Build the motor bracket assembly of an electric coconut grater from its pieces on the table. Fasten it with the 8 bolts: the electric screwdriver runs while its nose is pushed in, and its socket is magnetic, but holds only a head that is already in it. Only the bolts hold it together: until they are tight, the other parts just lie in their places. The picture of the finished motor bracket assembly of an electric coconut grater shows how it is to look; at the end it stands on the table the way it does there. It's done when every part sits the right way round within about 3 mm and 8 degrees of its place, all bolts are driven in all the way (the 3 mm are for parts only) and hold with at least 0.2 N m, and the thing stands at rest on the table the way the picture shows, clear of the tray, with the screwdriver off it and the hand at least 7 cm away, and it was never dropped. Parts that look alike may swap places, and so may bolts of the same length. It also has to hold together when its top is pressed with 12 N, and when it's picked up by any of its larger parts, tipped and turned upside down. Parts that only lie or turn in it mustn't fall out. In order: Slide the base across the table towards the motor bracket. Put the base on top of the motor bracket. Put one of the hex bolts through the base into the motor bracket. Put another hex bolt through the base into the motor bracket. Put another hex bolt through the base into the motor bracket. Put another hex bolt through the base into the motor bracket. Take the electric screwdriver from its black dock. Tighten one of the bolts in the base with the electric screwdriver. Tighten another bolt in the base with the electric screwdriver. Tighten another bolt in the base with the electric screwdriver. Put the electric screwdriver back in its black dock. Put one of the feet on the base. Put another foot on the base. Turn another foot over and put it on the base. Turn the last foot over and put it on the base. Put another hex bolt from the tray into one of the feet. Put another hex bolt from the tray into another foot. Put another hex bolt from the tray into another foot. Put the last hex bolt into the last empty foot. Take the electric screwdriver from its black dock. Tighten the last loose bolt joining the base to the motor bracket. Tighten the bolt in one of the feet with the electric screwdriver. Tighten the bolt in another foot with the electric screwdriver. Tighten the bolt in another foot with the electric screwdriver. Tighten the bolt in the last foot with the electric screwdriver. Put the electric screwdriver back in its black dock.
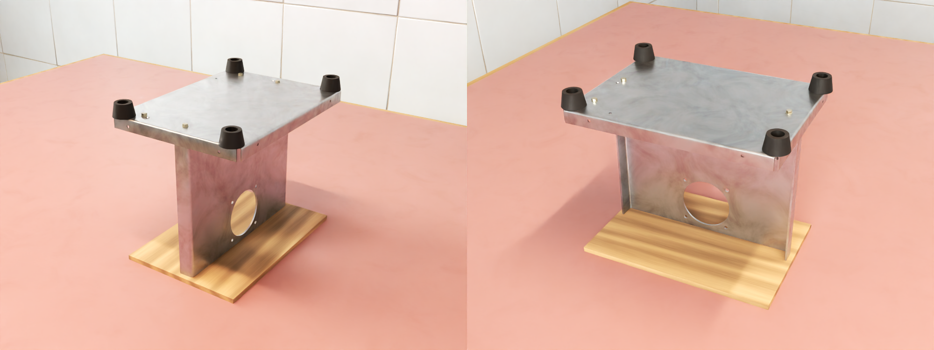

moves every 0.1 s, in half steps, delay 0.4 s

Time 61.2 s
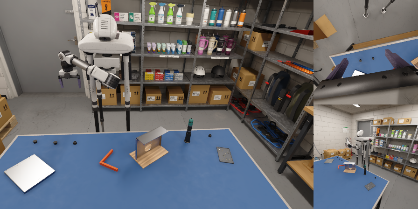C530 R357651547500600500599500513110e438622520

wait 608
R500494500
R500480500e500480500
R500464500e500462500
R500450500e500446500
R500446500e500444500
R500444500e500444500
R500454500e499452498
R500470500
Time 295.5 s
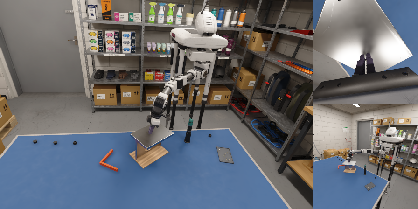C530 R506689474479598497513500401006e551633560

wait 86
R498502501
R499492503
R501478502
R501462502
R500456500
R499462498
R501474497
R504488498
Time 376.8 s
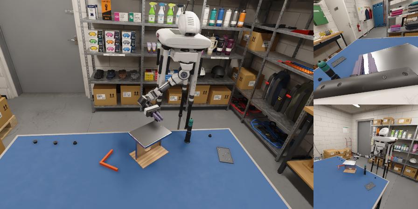C530 R522677494559516421420500440013e505699623

B526459499
B528457499
B529456499
B530456499
B529456499
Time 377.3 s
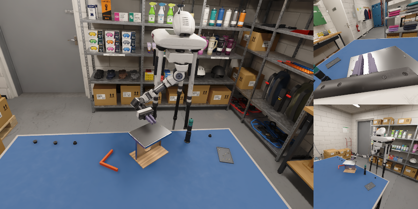C530 R507677482559516421420500441013e490699610

B528457499
B526460499
B524464499
B521468499
B517473499
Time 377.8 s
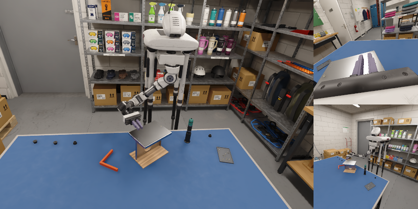C530 R486677465558516420419500441013e469699594

B513479500
B509486500
B505493500
hold
hold
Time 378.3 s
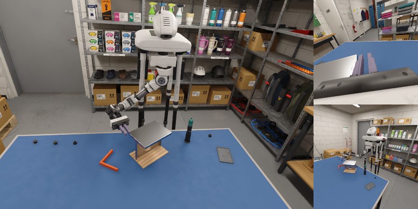C530 R470677453558516420419500441013e455699582

hold
hold
hold
hold
hold
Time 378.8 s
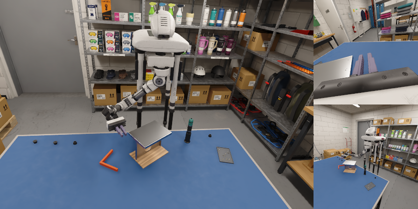C530 R468677451558516420419500441013e453699581

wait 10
R500498500500500500509
R505492502504500503500
R514484502510500507500
R535474504518500514500
R558472506525500519500
R585478516531498523500
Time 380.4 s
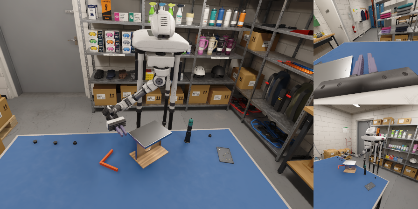C530 R468676451558516420419500441018e453698581

R602490521532498527500
R612506523527494529500
R613518520521492532500
R612528518520488533500
R613530520518486534500
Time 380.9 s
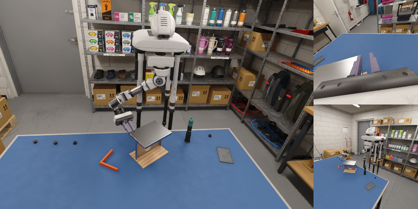C530 R484671454554542427420499440022e441681579

R612536523516484534500
R612538523515484533500
R611538521514482531500
R612536518513480529500
R613536520513478529500
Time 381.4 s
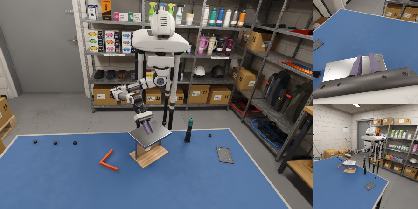C530 R513678459544568441428487432022e435664563

R614536522515478528500e563462374
R612540523514478526500
R611542521514476526500
R607542521514476525500
R605540522514474525500
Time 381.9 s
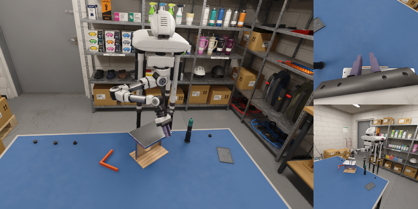C530 R541687464533584457445480419022e444652534

R604540524513474523500
R606540524512474521500
R607544521513472518500
R607546521515472517500
R607544521515470517500e627512454
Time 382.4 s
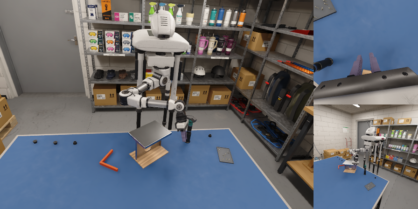C530 R568697469521594474468481407022e468646508

R607540521512470516500
R606540519513470514500
R608542518513468514500
R606544519512468512500
R607546521509466509500
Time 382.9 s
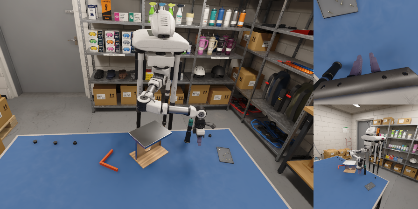C530 R595708474510599489495490401022e500647494

R604548520505466506500
R604550520504464503500
R604548520502462499500
R601546519499460498500
R588538519497460499500e591522535
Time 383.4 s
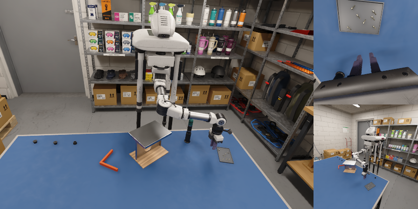C530 R621720479501600500524500403022e532650493

R569532516497462499500
R543524511499472498500
R522512505499482498500
R508506503
hold
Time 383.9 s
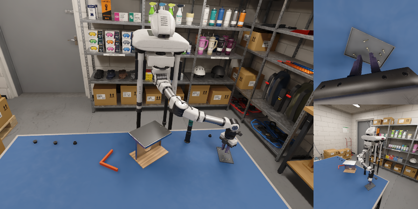C530 R644730484500600501554501416022e557656501

hold
hold
hold
hold
hold
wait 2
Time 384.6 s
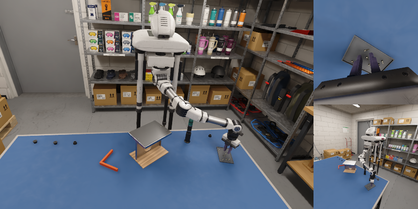C530 R647732485501600501561500421022e560657503

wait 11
R500502500500498500491
R500504500500496500500
R500508500500494500500
R499510498500494500500
R497512499502494499500
R497512499
R500514500
R500514500
R500512500
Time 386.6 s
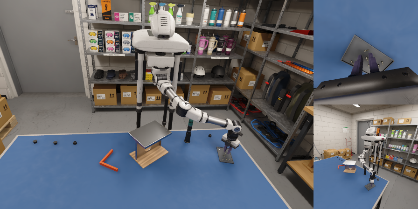C530 R647734485501600501564500423013e560657503

R500508500
R500500500
hold
hold
hold
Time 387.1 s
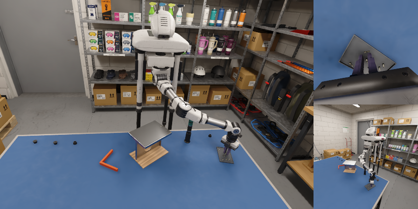C530 R647736485501600502565501424013e560659503

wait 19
R499502498
hold
R499504498500500500487
hold
R500502500
hold
hold
hold
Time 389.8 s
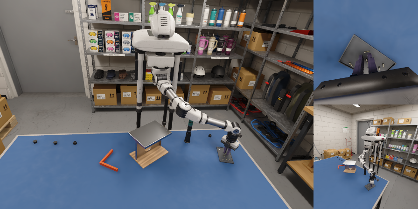C530 R647736485501600502565501424013e560659503

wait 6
Re504488498
hold
hold
hold
hold
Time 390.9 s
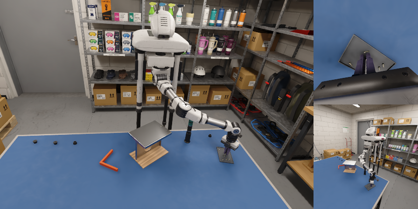C530 R647736485501600501565500424006e560658503

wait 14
R500500500
R500488500
R496474497500502500500
R480456494500510500500
R456446492500518500500
R431438490500524500500
R413436488500526500500
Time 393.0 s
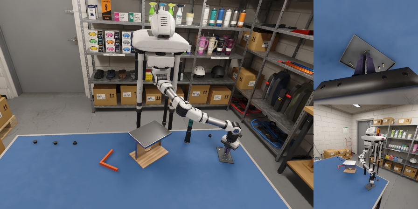C530 R647734484501600501564500423006e560656502

R404438487502526499500
R402444488501524497500
R402448488501524493500
R402450488499522487500
R401450486499522483500e363492500
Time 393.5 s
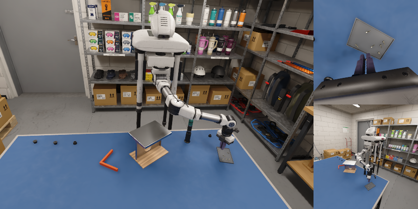C530 R630720482502600501549500413006e540648494

R400452489500520480500
R401456491499520478500
R399458492499518478500
R397456493500518476500
R395458492502518475500
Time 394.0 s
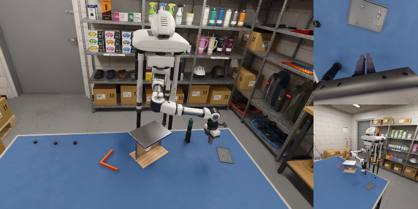C530 R605707479514599498531494405006e507644492

R394458490501518473500
R393460488501516473500
R395460487501516473500e385536593
R397462488503516472500
R397464488502516471500
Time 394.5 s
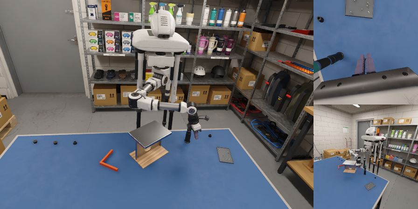C530 R579696477534594494513489402006e472646505

R397464488502514471500
R395468487504512470500
R396470485503512468500
R398472484504512465500
R398472485504512465500
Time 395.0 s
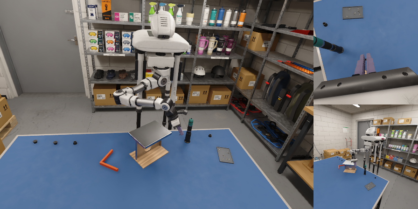C530 R553686474555583488496488401006e447656531

R397474488504510465500
R394478490504510465500
R392480491503508463500
R390482492501506460500
R390490492498504457500
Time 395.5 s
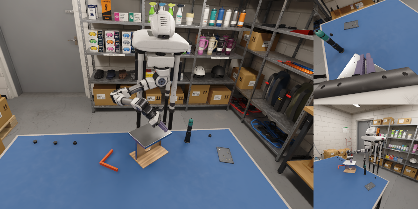C530 R527679471575564484484494402006e439670555

R397504493494502459500
R416520495493500461500
R437532496493500466500
R462532498495500476500
R482524499496500486500
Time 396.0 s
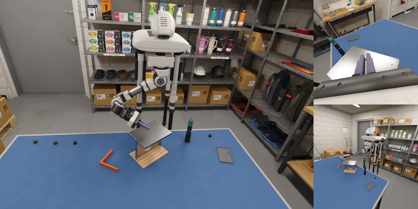C530 R499676469592534479478500403006e443684568

R496512500497500495500
hold
hold
hold
hold
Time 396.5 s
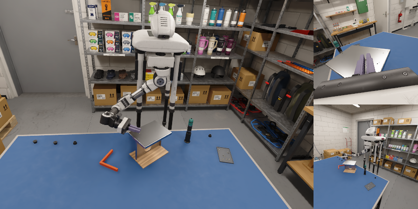C530 R490682469596515478478500403006e449692569

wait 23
R501502497
R500502491
R498504481
R494506472
R493510466
R495510471
R498510481
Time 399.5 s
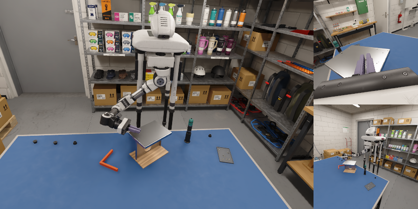C530 R490682467596515478478500403006e449692568

hold
hold
hold
R500500500
hold
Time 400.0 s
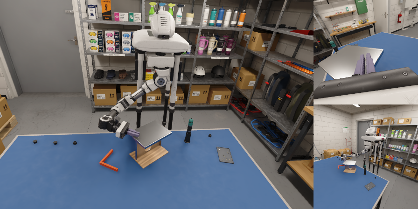C530 R489685461596515478478500403006e449690562

hold
hold
R498502501
hold
R500504500
hold
R500504500
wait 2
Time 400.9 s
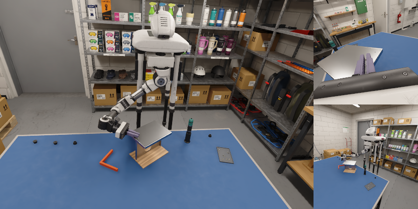C530 R489685461596515478477500403006e449690563

hold
R500502500
hold
R500504500
hold
hold
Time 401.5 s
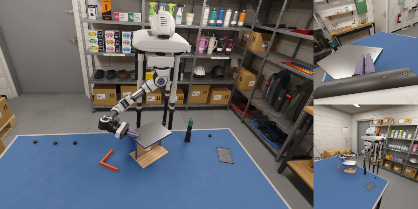C530 R489686461596515478478500403006e449691563

R500502500
R500504500
hold
R500502500
R500502500
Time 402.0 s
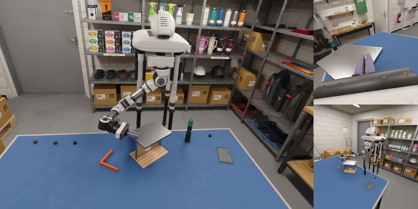C530 R489686461596515478477500403006e449691563

R500504500
hold
hold
hold
hold
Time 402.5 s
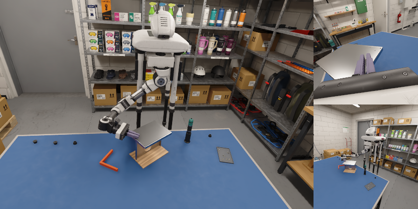C530 R489687461596515478477500403006e449691563

hold
Re536538483
hold
hold
R499502498500500500514
R499502498500500500507
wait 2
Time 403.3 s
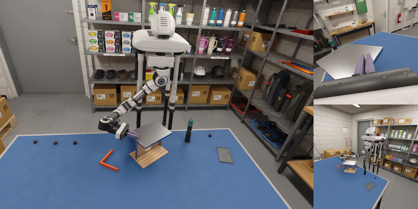C530 R489687461596515478478500403006e454696561

hold
hold
hold
hold
hold
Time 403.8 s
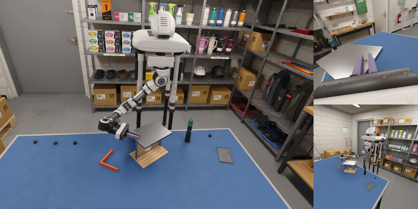C530 R489687461596515478478500403013e454696561

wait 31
R498494501
R493482503501500502509
R500468504502500508500
R515456504504500518500
R548460504507500530500
R578470506509500542500
R602486510502496547500
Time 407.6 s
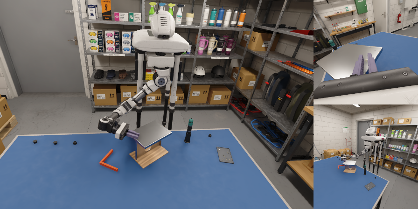C530 R488685461596516478477500403013e453694561

R610500513493490547500
R611512515484484547500
R606518515479478545500
R607522516476472544500
R608528518476468542500
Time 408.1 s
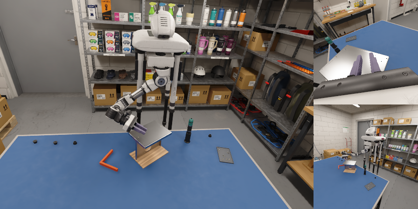C530 R505678463587546480480496402022e446685557

R608532518475466540500
R605536517477464540500
R606538515478460539500
R607538512479458536500
R606536510481456535500
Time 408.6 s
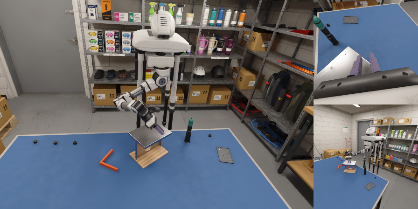C530 R532683467567573486507475403022e447675543

R601534513483454534500
R599536514483450534500
R601542513486448531500
R604544511488448530500e613470416
R609544511489446529500
